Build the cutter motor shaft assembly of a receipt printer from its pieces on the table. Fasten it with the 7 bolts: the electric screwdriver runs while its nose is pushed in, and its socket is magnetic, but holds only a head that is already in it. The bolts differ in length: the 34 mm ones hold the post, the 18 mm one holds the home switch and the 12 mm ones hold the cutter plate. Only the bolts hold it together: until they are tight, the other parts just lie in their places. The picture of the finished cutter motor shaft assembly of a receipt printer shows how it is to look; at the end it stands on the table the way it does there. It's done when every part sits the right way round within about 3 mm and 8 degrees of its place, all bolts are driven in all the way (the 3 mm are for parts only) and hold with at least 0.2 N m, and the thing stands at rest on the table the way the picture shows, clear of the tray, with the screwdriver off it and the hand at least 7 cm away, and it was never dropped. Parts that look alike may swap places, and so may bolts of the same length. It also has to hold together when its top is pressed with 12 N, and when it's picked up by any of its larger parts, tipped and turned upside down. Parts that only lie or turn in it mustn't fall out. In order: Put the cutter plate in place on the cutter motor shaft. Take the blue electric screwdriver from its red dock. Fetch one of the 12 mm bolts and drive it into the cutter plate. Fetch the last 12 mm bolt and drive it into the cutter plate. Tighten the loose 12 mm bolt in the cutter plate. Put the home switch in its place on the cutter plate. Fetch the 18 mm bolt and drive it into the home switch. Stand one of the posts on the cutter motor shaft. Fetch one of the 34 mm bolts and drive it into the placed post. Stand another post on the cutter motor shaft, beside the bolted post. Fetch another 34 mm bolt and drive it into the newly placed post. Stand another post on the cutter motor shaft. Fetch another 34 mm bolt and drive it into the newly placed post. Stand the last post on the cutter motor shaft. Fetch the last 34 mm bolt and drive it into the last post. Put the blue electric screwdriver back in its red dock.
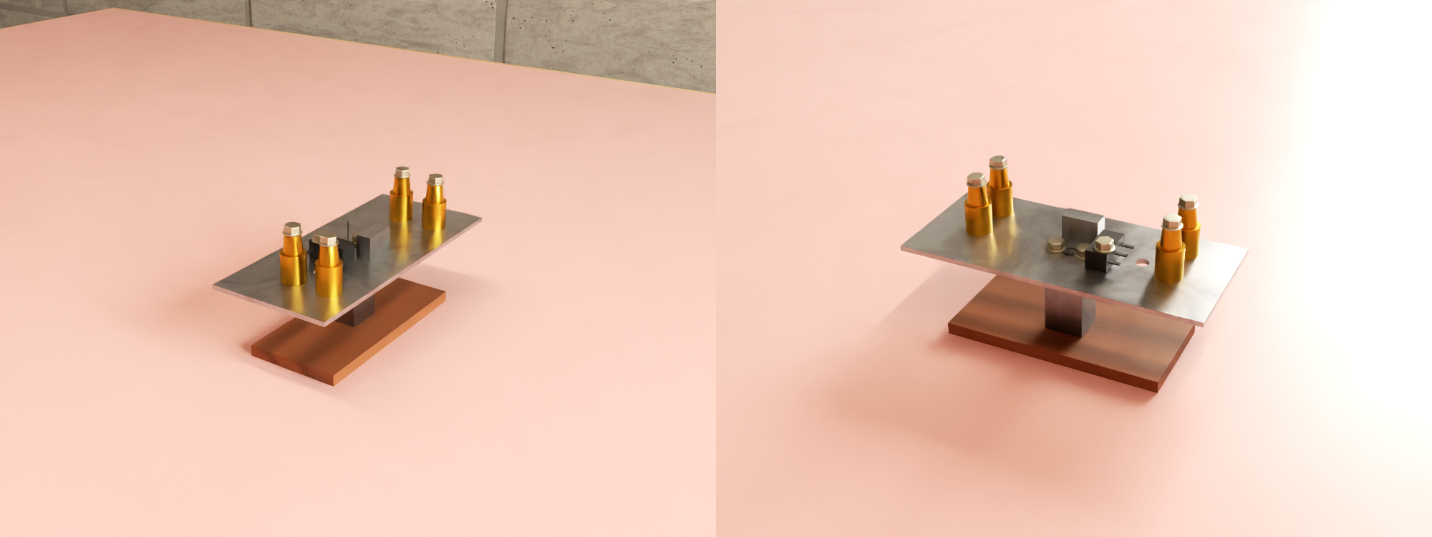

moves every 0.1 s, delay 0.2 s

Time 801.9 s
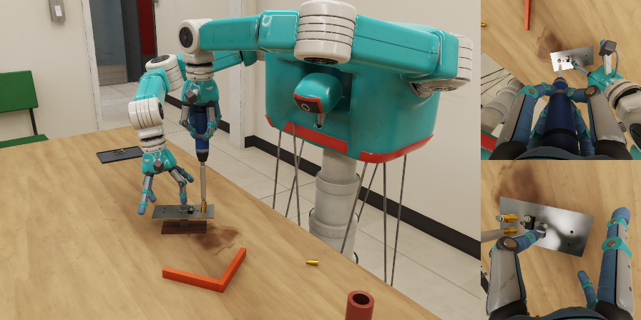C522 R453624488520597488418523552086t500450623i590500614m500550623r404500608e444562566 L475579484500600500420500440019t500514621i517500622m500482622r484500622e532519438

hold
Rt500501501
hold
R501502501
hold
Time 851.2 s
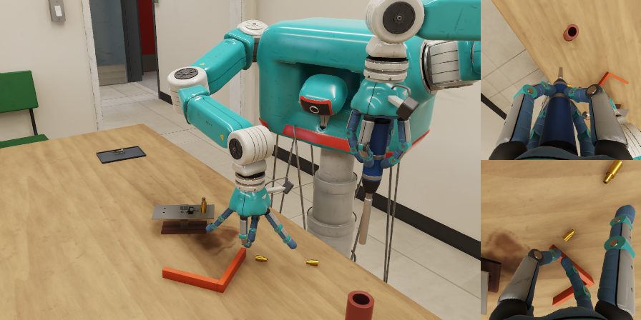C522 R502626446501600501464501407005t500491623i593500612m500509623r408500612e467560509 L549564409500600501434501425022t500515620i518500621m500480622r483500622e622513409

Li463501471m502540467r538501470
Li463501471m502540467r538501470
Li463501471m502540467r538501470
Li463501471m502540467r538501470
Li463501471m502540467r538501470
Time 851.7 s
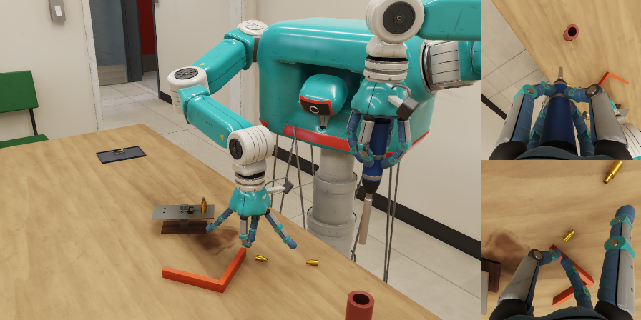C522 R502626446501600501464501407005t500491623i593500612m500509623r408500612e467560509 L549564409500600501434501425022t500515620i518500621m500480622r483500622e622513409

Li463501471m502540467r538501470
Li463501471m502540467r538501470
Li463501471m502540467r538501470
Li463501471m502540467r538501470
Li463501471m502540467r538501470
Li463501471m502540467r538501470
Li463501471m502540467r538501470
Li463501471m502540467r538501470
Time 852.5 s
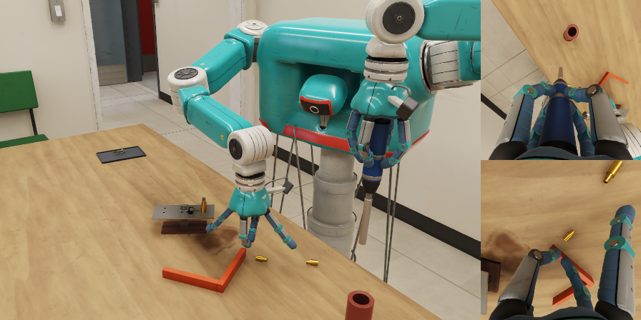C522 R502626446501600501464501407005t500491623i593500612m500509623r408500612e467560509 L549564409500600501434501425022t500515620i518500621m500480622r483500622e622513409

Li463501471m502540467r538501470
Li463501471m502540467r538501470
Li463501471m502540467r538501470
Li463501471m502540467r538501470
Li463501471m502540467r538501470
Li463501471m502540467r538501470
Li463501471m502540467r538501470
Li463501471m502540467r538501470
Li463501471m502540467r538501470
Li463501471m502540467r538501470
Li463501471m502540467r538501470
Li463501471m502540467r538501470
Li463501471m502540467r538501470
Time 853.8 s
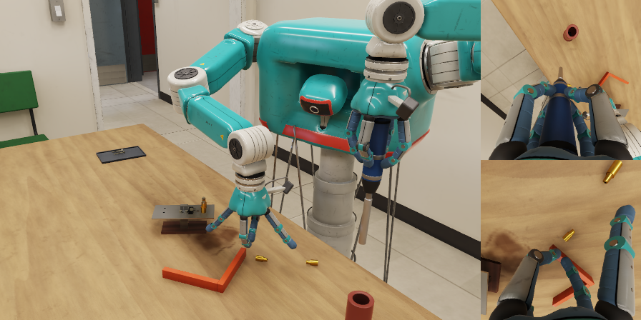C522 R502626446501600501464501407005t500491623i593500612m500509623r408500612e467560509 L549564409500600501434501425022t500515620i518500621m500480622r483500622e622513409

Li463501471m502540467r538501470
Li463501471m502540467r538501470
Li463501471m502540467r538501470
Li463501471m502540467r537501470
Li463501471m502540467r537501470
Li463501471m502540467r538501470
Li463501471m502540467r538501470
Li463501471m502540467r537501470
R502497501500499500500t500493500m500507500 Li463501471m502540467r537501470
R507491500500496500500t500489500m500511500 Li463501471m502540467r537501470
R510489498500493501500 Li463501471m502540467r537501470
R509496499500494501500 Li463501471m502540467r537501470
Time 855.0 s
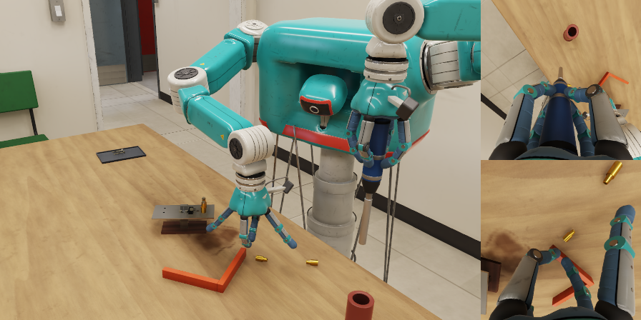C522 R502625446501600501465501406010t500488623i593500612m500511623r408500612e467560509 L549564409500600501434501425022t500515620i518500621m500480622r483500622e622513409

R506503500500497500500m500503501 Li463501471m502540467r537501470
R502503501 L500498501i463501471m502540467r537501470
Li463501471m502540467r537501470
Li463501471m502540467r537501470
Li463501471m502540467r537501470
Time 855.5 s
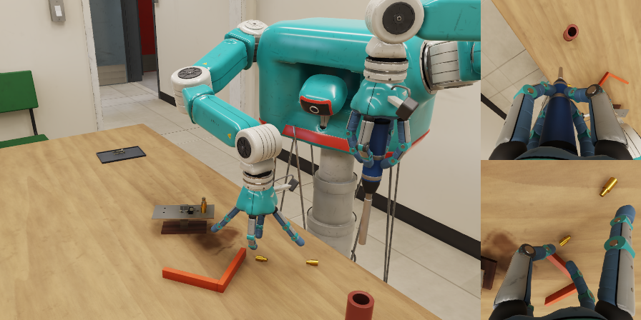C522 R505625446500600501472501404026t500480623i593500612m500520623r408500612e469560507 L549564409500600501434501425022t500515620i518500621m500480622r483500622e622513409

Li463501471m502540467r537501470
Li463501471m502540467r537501470
Li463501471m502540467r537501470
Li463501471m502540467r537501470
Li463501471m502540467r537501470
Li463501471m502540467r537501470
Li463501471m502540467r537501470
Li463501471m502540467r537501470
Li463501471m502540467r537501470
Li463501471m502540467r537501470
Li463501471m502540467r537501470
Li463501471m502540467r537501470
Li463501471m502540467r537501470
Li463501471m502540467r537501470
Li463501471m502540467r537501470
Li463501471m502540467r537501470
Li463501471m502540467r537501470
R501500500 Li463501471m502540467r537501470
R504507500499503500500 Li463501471m502540467r537501470
R506514500499505500500 Li463501471m502540467r537501470
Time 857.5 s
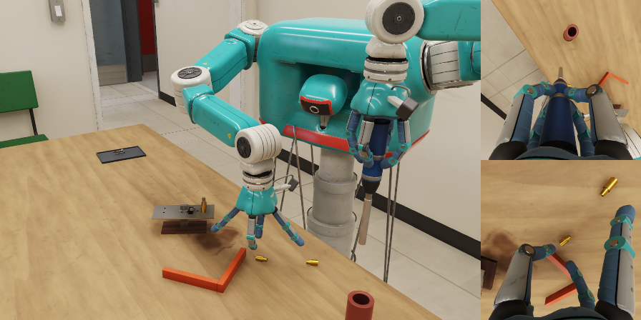C522 R505625446500600501472501404026t500480623i593500611m500520623r408500612e469560507 L549564409500600501434501425022t500515620i518500621m500480622r483500622e621513409

R506519500500505500500 Li463501471m502540467r537501470
R505519500500504500500 Li463501471m502540467r537501470
R503513500500503500500 Li463501471m502540467r537501470
R501506500 Li463501471m502540467r537501470
R500502501 Li463501471m502540467r537501470
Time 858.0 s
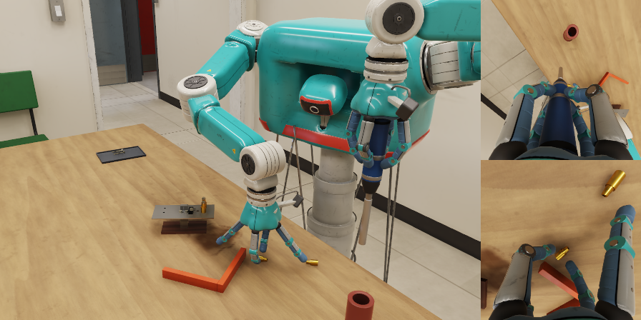C522 R508634445501600501465501406026t500480623i593500611m500520623r408500612e473565507 L549564409500600501434501425022t500515620i518500621m500480622r483500622e621513409

R500500501 Li463501471m502540467r537501470
Li463501471m502540467r537501470
R500500501 Li463501471m502540467r537501470
Li463501471m502540467r537501470
Li463501471m502540467r537501470
Li463501471m502540467r537501470
Li463501471m502540467r537501470
Rt500501500m500501500 Lt501475481i463501471m502540467r537501470
Lt501475481i463501471m502540467r537501470
Lt501475481i463501471m502540467r537501470
Li463501471m502540467r537501470
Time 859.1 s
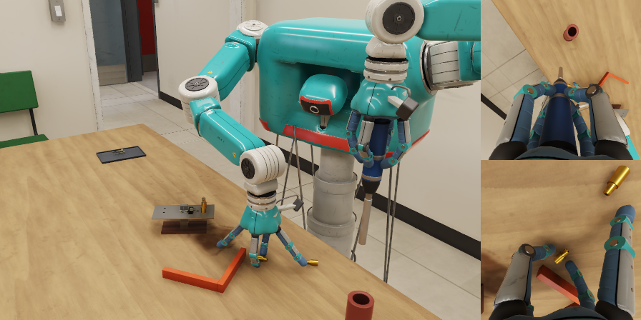C522 R508635445501600500464501407026t500480623i593500611m500520623r408500612e474566507 L549564409500600501434501425022t500515620i518500621m500480622r483500622e621513409

Li463501471m502540467r537501470
Li463501471m502540467r537501470
Rt500500501m500500501 Li463501471m502540467r537501470
Li463501471m502540467r537501470
Li463501471m502540467r537501470
Rt500506500m500495500 Li463501471m502540467r537501470
Li463501471m502540467r537501470
Rm500494500 Li463501471m502540467r537501470
Rt500507499m500494500 Li463501471m502540467r537501470
Rt500507499m500494500 Li463501471m502540467r537501470
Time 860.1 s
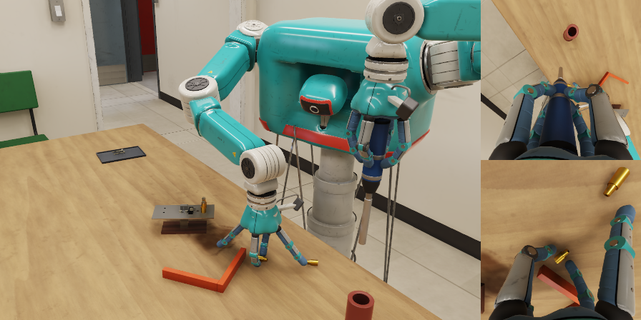C522 R508635445501600501464501407022t500483624i593500611m500518624r408500612e474566507 L549564409500600500434500425022t500515620i518500621m500480622r483500622e621513409

Rt500503499m500498499 Li463501471m502540467r537501470
Rt500505497i502500498m500492496r497500497 Li463501471m502540467r537501470
Rt500506496i499500501m500491495r501500500 Li463501471m502540467r537501470
Rt500506497i497500502m500491496r502500502 Li463501471m502540467r537501470
Rt500505498i496500503r503500502 Li463501471m502540467r537501470
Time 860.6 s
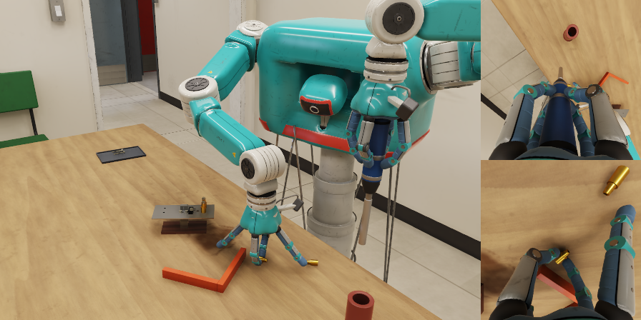C522 R508635445501600501464501407010t500489623i593500611m500512623r408500612e474566507 L549564409500600501434501425022t500515620i518500621m500480622r483500622e621513409

Rr502500501 Li463501471m502540467r537501470
Ri495500504r502500501 Li463501471m502540467r537501470
Ri495500503r504500503 Li463501471m502540467r537501470
Rr505500503 Li463501471m502540467r537501470
Ri499500501 Li463501471m502540467r537501470
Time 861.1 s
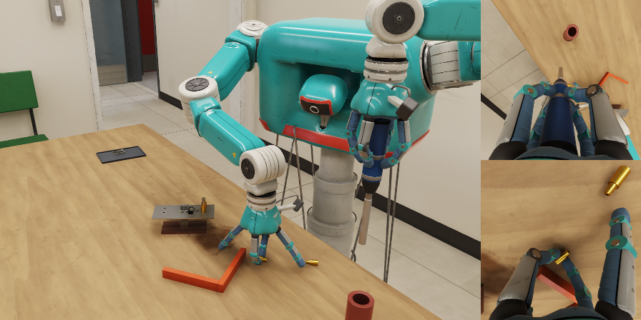C522 R508635445501600501464501407008t500490623i588500615m500511622r413500615e474566507 L549564409500600501434500425022t500515620i518500621m500480622r483500622e621513409

Ri497500501r501500501 Li463501471m502540467r537501470
Ri497500502r502500501 Li463501471m502540467r537501470
Ri499500501 Li463501471m502540467r537501470
Ri498500501r500500499 Li463501471m502540467r537501470
Ri499500500r501500500 Li463501471m502540467r537501470
Ri501500499r502500501 Li463501471m502540467r537501470
Ri499500500 Li463501471m502540467r537501470
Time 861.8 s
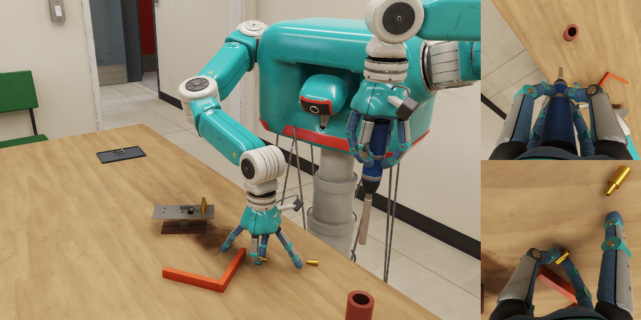C522 R508635445501600501464501407008t500490623i582500619m500511623r418500619e474566507 L549564409500600501434501425022t500515620i518500621m500480622r483500622e621513409

Ri498500501 Li463501471m502540467r537501470
Li463501471m502540467r537501470
Ri498500501 Li463501471m502540467r537501470
Li463501471m502540467r537501470
Li463501471m502540467r537501470
Li463501471m502540467r537501470
Li463501471m502540467r537501470
Li463501471m502540467r537501470
Li463501471m502540467r537501470
Li463501471m502540467r537501470
Li463501471m502540467r537501470
Li463501471m502540467r537501470
Li463501471m502540467r537501470
Li463501471m503540467r537501470
R500495501 Li463501471m503540467r537501470
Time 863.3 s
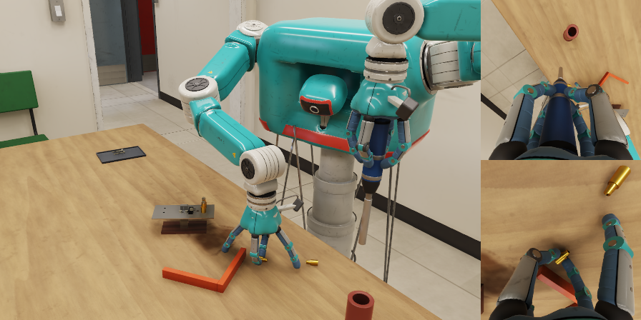C522 R508635445501600501464501407008t500490623i579500620m500511623r421500620e474566507 L549564409500600501434501425022t500515620i518500621m500480622r483500622e621513409

R500488501 Li463501471m503540467r537501470
R493480502m500493497 Li463501471m503540467r537501470
R482476506 Li463501471m503540467r537501470
R474478508e476486510 Li463501471m503540467r537501470
R472486508 Li463501471m503540467r537501470
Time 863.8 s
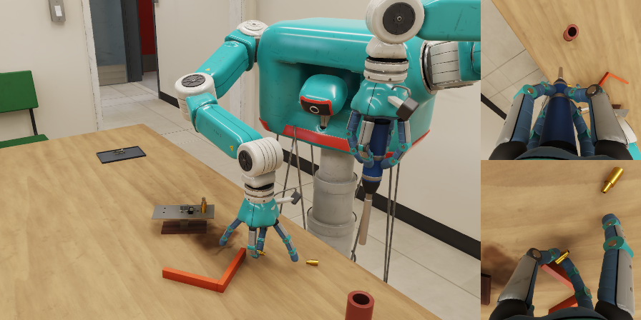C522 R505630446501600501464501407008t500489623i579500620m500511623r421500620e471564508 L549564409500600501434501425022t500515620i518500621m500480622r483500622e621513409

R478494507 Li463501471m503540467r537501470
R488501505 Li463501471m503540467r537501470
R494503503 Li463501471m503540467r537501470
Li463501471m503540467r537501470
Li463501471m503540467r537501470
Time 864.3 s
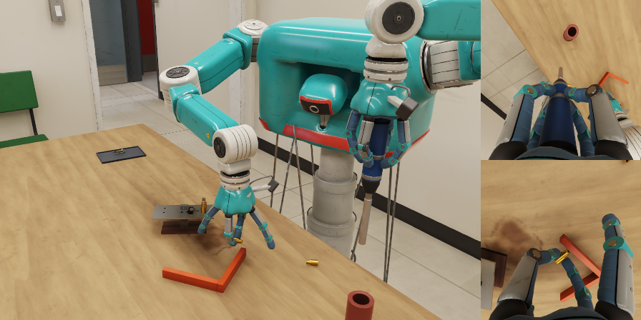C522 R494627449501600501464501407008t500489623i579500620m500511623r421500620e462560513 L549564409500600501434501425022t500515620i518500621m500480622r483500622e621512409

Li463501471m503540467r537501470
Li463501471m503540467r537501470
Li463501471m503540467r537501470
Li463501471m503540467r537501470
Li463501471m503540467r537501470
Li463501471m503540467r537501470
Li463501471m503540467r537501470
Li463501471m503540467r537501470
Li463501471m503540467r537501470
Lt501475480i463501470m503540466r537501470
Lt501475480i463501470m503540466r537501470
Li463501471m503540467r537501470
Li463501471m503539467r537501470
Li463501471m503540467r537501470
Li463501471m503540467r537501470
Li463501471m503540467r537501470
Li463501471m503540467r537501470
R501504501 Li463501471m503540467r537501470
R501510502 Lt501475480i463501470m503540466r537501470
R501511502 Lt501475480i463501470m503540466r537501470
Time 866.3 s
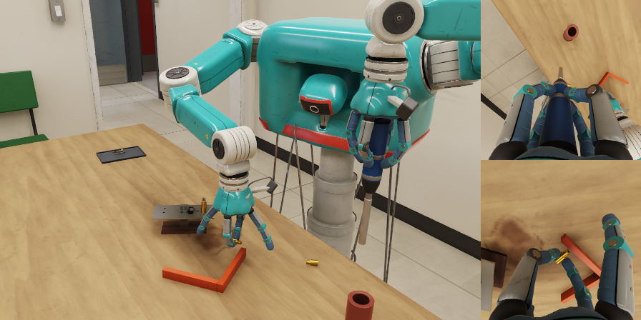C522 R494627449501600501464501407008t500489623i579500620m500511623r421500620e462561513 L549564409500600501434501425022t500515620i518500621m500480622r483500622e621512409

R501507501 Li463501471m503540467r537501470
R501504500 Li463501471m503539467r537501470
R501504500 Li463501471m503540467r537501470
R502503500m500492496 Lt501475480i463501470m503540466r537501470
R503502500 Lt501475480i463501470m503540466r537501470
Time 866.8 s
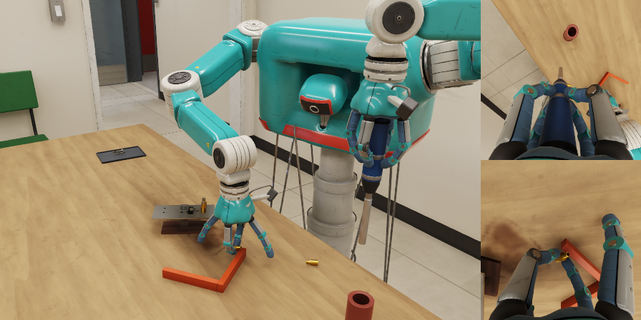C522 R494632449501600501464501407008t500490623i579500620m500511623r421500620e463564513 L549564409500600501434501425022t500515620i518500621m500480622r483500622e621512409

R502500500 Lt501475480i463501470m503540466r537501470
R501500501 Li463501471m503540467r537501470
R500499501 Li463501471m503539467r537501470
R497499502m500493497 Lt501475480i463501470m503540466r537501470
R497499502 Lt501475480i462501470m503540466r537501470
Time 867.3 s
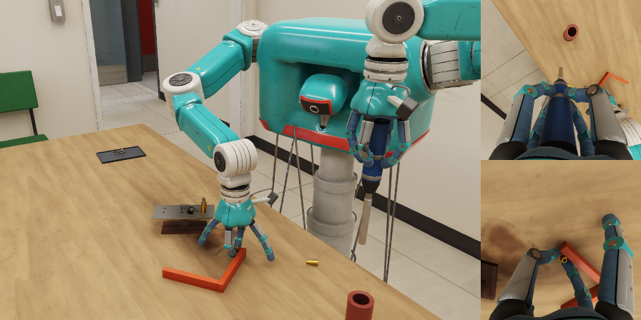C522 R494634449501600501464501407007t500490623i579500620m500511623r421500620e464565513 L549564409500600501434501425022t500515620i518500621m500480622r483500622e621512409

R498501502 Lt501475480i463501470m503540466r537501470
R499501502 Lt501475480i463501470m503540466r537501470
R499501501m500494497 Lt501475480i463501470m503539466r537501470
R499501501t500502499m500497499 Lt501475480i463501470m503539466r537501470
Rt500499500m500501500 Lt501475480i463501470m503540466r537501470
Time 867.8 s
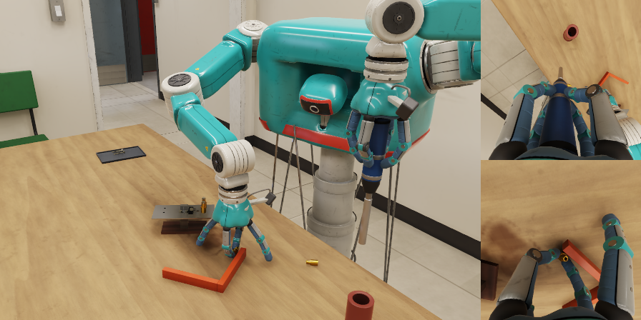C522 R493634450501600501464501407007t500490623i579500620m500510623r421500620e463565514 L549564409500600501434500425022t500515620i518500621m500480622r483500622e621512409

Rt500498500m500502500 Li463501471m503539467r537501470
Rt500497500m500503500 Li463501471m503539467r537501470
Rt500496500m500504500 Li462501471m503539467r537501470
Rt500494500i507500496m500506500r493500496 Li462501471m503539467r537501470
Ri511500493r489500493 Lt501475480i462501470m503539466r537501470
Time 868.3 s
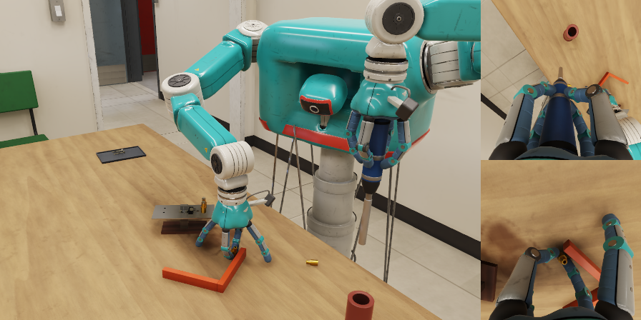C522 R493635450501600501464501407012t500487623i579500620m500513623r421500620e463565514 L549564409500600501434501425022t500515620i518500621m500480622r483500622e621513409

Ri513500492r489500493 Li462501470m503539467r537501470
Ri510500493r490500492 Li462501470m503539467r537501470
Ri507500494r492500494 Li462501470m503539467r537501470
Ri504500496 Li462501470m503539467r537501470
Li462501470m503539467r537501470
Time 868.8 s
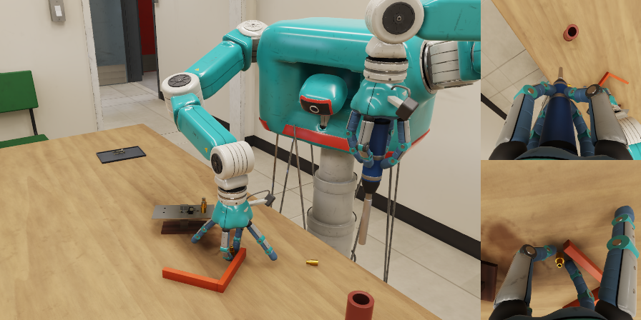C522 R493635450501600501464501407023t500482623i592500612m500518623r409500612e463565514 L549564409500600501434501425022t500515620i518500621m500480622r483500622e621512409

Ri502500498r499500499 Li462501470m503539467r537501470
Li462501470m503539467r537501470
Li462501470m503539467r537501470
Li462501470m503539467r537501470
Rr498500498 Li462501470m503539467r537501470
Li462501470m503539467r537501470
Li462501470m503539467r537501470
Li462501470m503539467r537501470
Li462501470m503539467r537501470
Li462501470m503539467r537501470
Li462501470m503539467r537501470
Li462501470m503539467r537501470
Lt501475481i462501470m503539467r537501470
R500498501 Lt501475481i462501470m503539467r537501470
Li462501470m503539467r537501470
R499498501 Li462501470m503539467r537501470
R499498502t500502500m500498500r498500498 Li462501470m503539467r537501470
Rt500504500m500495500 Li462501470m503539467r537501470
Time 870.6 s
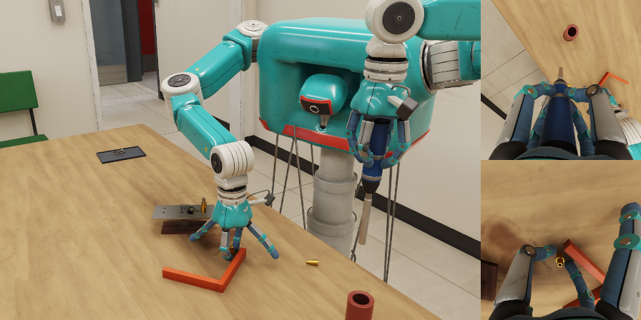C522 R493635450501600501464501407023t500482623i596500608m500518623r405500610e463565514 L549564409500600501434501425022t500515620i518500621m500480622r483500622e621512409

Li462501470m503539467r537501470
Rt500501500m500498499r498500498 Li462501470m503539467r537501470
Rt500504498i499500501m500493497r500500499 Lt501475480i462501469m503539466r537501470
Rt500505498i497500503m500493497r502500502 Lt501475480i462501469m503539466r537501470
Ri496500503r503500503 Li462501470m503539467r537501470
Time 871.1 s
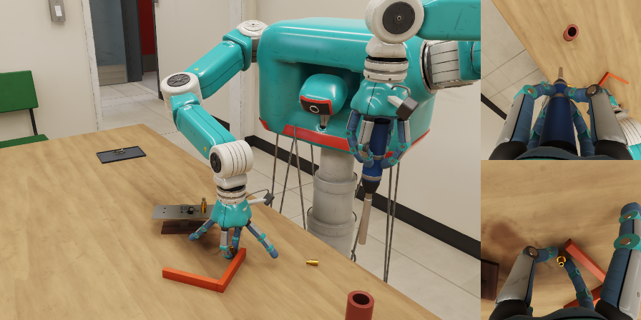C522 R492635450501600501464501407016t500485623i596500608m500514623r406500610e462565514 L549564409500600501434501425022t500515620i518500621m500480622r483500622e621512409

Ri495500504r503500502 Lt501475481i462501470m503539467r537501470
Ri495500504r503500502 Li462501469m503539466r537501470
Rt500503499i495500503m500496498r503500502 Li462501469m503539466r537501470
Ri495500503r505500503 Lt501475480i462501469m503539467r537501470
Ri495500503r505500503 Lt501475480i462501469m503539467r537501470
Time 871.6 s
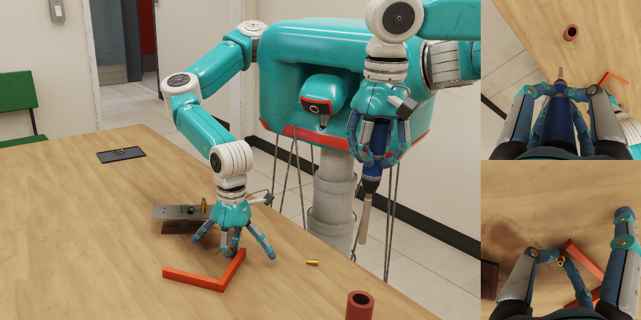C522 R492635450501600501464501407009t500488622i590500613m500511621r411500614e462565514 L549564409500600501434501425022t500515620i518500621m500480622r483500622e621512409

Li462501469m503539467r537501470
Rr504500503 Lt501475481i462501469m503539467r537501470
Ri498500502r504500502 Lt501475481i462501469m503539467r537501470
Lt501475481i462501469m503539467r537501470
Ri498500502r501500500 Lt501475481i462501469m503539467r537501470
Ri496500502r501500500 Li462501469m503539467r537501470
Rr499500500 Li462501469m503539467r537501470
Lt501475481i462501469m503539467r537501470
Lt501475481i462501469m503539467r537501470
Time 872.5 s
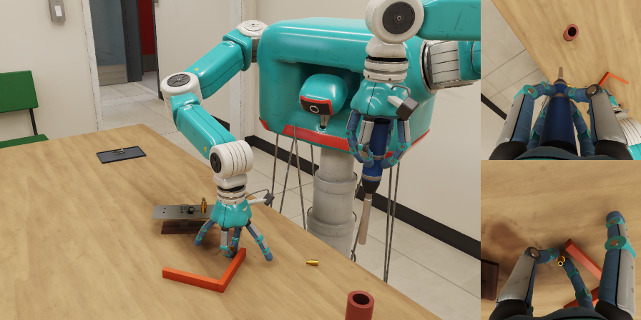C522 R492635450501600501464501407009t500488622i582500618m500511621r419500619e462565514 L549564409500600501434501425022t500515620i518500621m500480622r483500622e621512409

Rr501500500 Lt501475481i462501469m503539467r537501470
Lt501475481i462501469m503539467r537501470
Lt501475481i462501469m503539467r537501470
Lt501475481i462501469m503539467r537501470
Lt501475481i462501469m503539467r537501470
Lt501475481i462501469m503539467r537501470
Li462501469m503539467r537501470
Li462501469m503539467r537501470
Li462501469m503539467r537501470
Li462501469m503539467r537502470
Li462501469m503539467r537502470
Li462501469m503539467r537502470
Li462501469m503539467r537502470
Li462501469m503539467r537502470
Li462501469m503539467r537502470
Lt501475481i462501469m503539467r537502470
Lt501475481i462501469m503539467r537502470
Lt501475481i462501469m503539467r537502470
Lt501475481i462501469m503539467r537502470
Lt501475481i462501469m503539467r537502470
Lt501475481i462501469m503539467r537502470
Lt501475481i462501469m503539467r537502470
Lt501475481i462501469m503539467r537502470
Lt501475481i462501469m503539467r537502470
Lt501475481i462501469m503539467r537502470
Lt501475481i462501469m503539467r537502470
R500496500 L501500501i462501468m503539467r537502470
R500487501 L501507501i462501468m503539467r537502470
R498478503 L502515500i462501468m503539467r537502470
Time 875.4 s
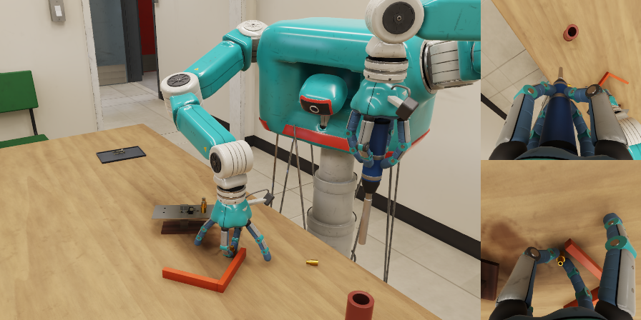C522 R492635450501600501464501407009t500488622i581500619m500511621r419500619e462565514 L549564409500600501434500425022t500515620i518500621m500480622r483500622e621512409

R491471508500499500500 L501526499i462501468m503539467r537502470
R480470514e476481513 L501535498i462501468m503539467r537502470
R468476521500499500500 L502541498501500499500i462501468m503539467r537502470
R459482527500499500500 L503541498i462501468m503539467r537502470
R456486529500498500500t500503498 L502537498i462501468m503539467r537502470
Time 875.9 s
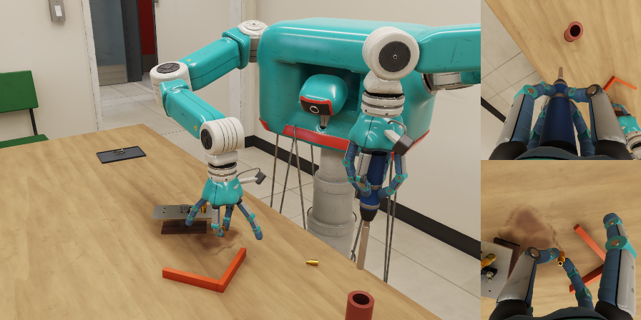C522 R486623454501600500465501406009t500488622i581500619m500511621r419500619e455559517 L549579408500600501434501425022t500515620i518500621m500480622r483500622e622518407

R458489529 L501531499i462501468m503539467r537502470
R459490530501498500500 L501523500i462501468m503539467r537502470
R460490529t500503499 L500516501i462501468m503539467r537502470
R464492525500499500500 L500508501i462501468m503539467r537502470
R472495519e489492523 L501503501i462501468m503539467r537502470
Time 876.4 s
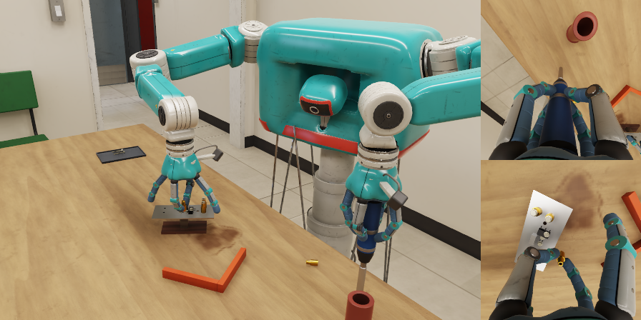C522 R463616470501600501468501405009t500488621i581500619m500511621r419500619e439554536 L550597407501600502434502425022t500515620i518500621m500480622r483500622e620527405

R483499512 L501501501i462501468m503539467r537502470
R492502506 L500500501i462501468m503539467r537502470
R497502503 Li462501468m503539467r537502470
Li462501468m503539467r537502470
Li462501468m503539467r537502470
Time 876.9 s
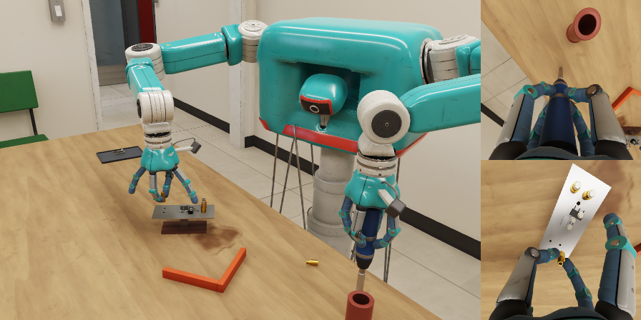C522 R452616477501600501469501405009t500488622i581500619m500511621r419500619e434551547 L550599407501600501434502425022t500515620i518500621m500480622r483500622e620528405

Li462501468m503539467r537502470
Li462501468m503539467r537502470
Li462501468m503539467r537502470
R501498501500499500500 Li462501468m503539467r537502470
Li462501468m503539467r537502470
Li462501468m503539467r537502470
Li462501468m503539467r537502470
Li462501468m503539467r537502470
Li462501468m503539467r537502470
Li462501468m503539467r537502470
Li462501468m503539467r537502470
Li462501468m503539467r537502470
Li462501468m503539467r537502470
Li462501468m503539467r537502470
Li462501468m503539467r537502470
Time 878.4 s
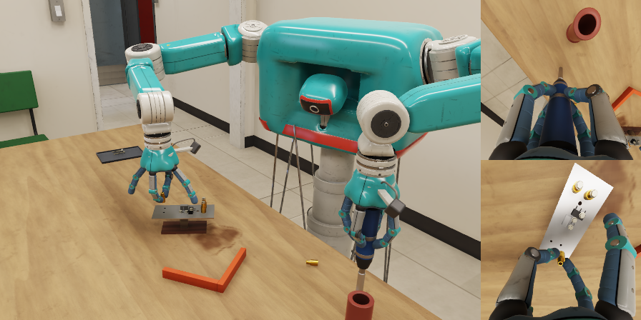C522 R452616477501600501469501405009t500488622i581500619m500511621r419500619e434551547 L550599407501600501434502425022t500515620i518500621m500480622r483500622e619528405

Li462501468m503539467r537502470
Li462501468m503539467r537502470
Li462501468m503539467r537502470
Li462501468m503539467r537502470
Li462501468m503539467r537502470
Li462501468m503539467r537502470
Li462501468m503539467r537502470
Li462501468m503539467r537502470
Li462501468m503539467r537502470
Li462501468m503539467r537502470
Li462501468m503539467r537502470
Li462501468m503539467r537502470
Li462501468m503539467r537502470
Li462501468m503539467r537502470
Lt501475481i462501468m503539468r537502471
Rm500496499 Lt501475481i462501468m503539468r537502471
Lt501475481i462501468m503539468r537502471
Lt501475481i462501468m503539468r537502471
Rt500504499m500495498 Lt501475481i462501468m503539468r537502471
Rt500504498 Lt501475481i462501468m503539468r537502471
R500502500 Lt501475481i462501468m503539468r537502471
R501508501500501501500m500494497 Lt501475481i462501468m503539468r537502471
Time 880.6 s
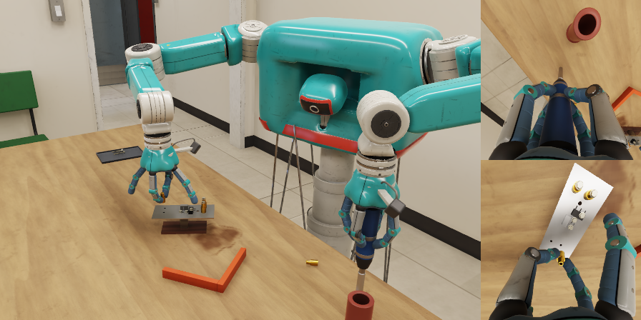C522 R452616477501600501469501405009t500489622i581500619m500511622r419500619e434551547 L550599407501600501434502425022t500515620i518500621m500480622r483500622e619528405

R502512501 Lt501475481i462501468m503539468r537502471
R502511500 Lt501475481i462501468m503539468r537502471
R501507500 Lt501475481i462501468m503539468r537502471
R500503501 Lt501475481i462501468m503539468r537502471
R500501501 Lt501475481i462501468m503539468r537502471
